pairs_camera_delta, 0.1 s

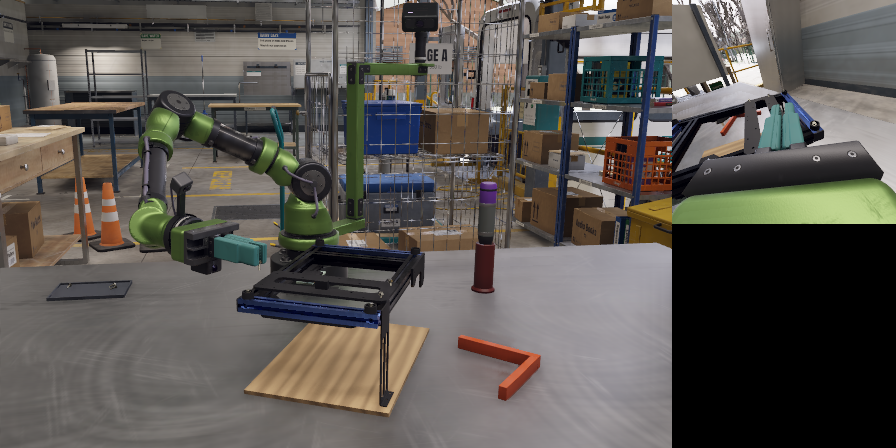R -115 42 907, 82 16 -55, -57 16 -81, 6. Camera 431, 0 -97 -22

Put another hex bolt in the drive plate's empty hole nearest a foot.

position x=+1 y=+6 z=+1 rotation rx=+1.0 ry=+1.2 rz=-0.8 grip=-6
